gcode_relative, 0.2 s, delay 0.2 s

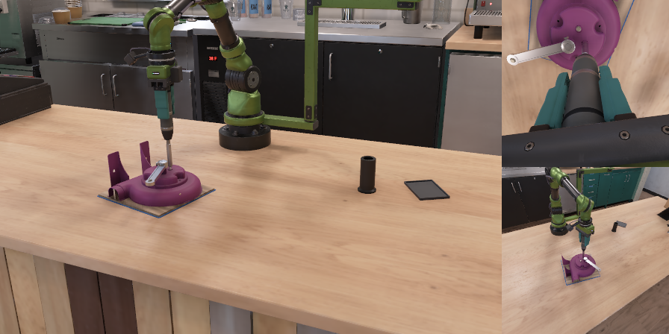R 445 3 221, 0 1 -100, -97 -25 0, 33. Camera 1647 825 614, -84 -41 -36, -43 90 -2

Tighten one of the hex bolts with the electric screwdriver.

G91 G1 X-4.9 Y-3.1 Z3.2 A0.0 B0.0 C0.0 S0.0
